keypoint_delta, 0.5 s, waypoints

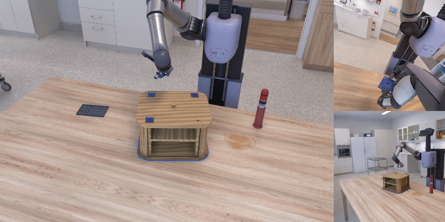R -26 669 1287, -36 89 29, 63 0 78, 18, tips 13 18 91, 14 60 91, 5 38 53, -8 36 47. Base. Camera 912, 0 56 83, 100 -1 0

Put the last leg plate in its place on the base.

R500500500510500512490500488t501506499i501494498m500500500r500500500 B501631500
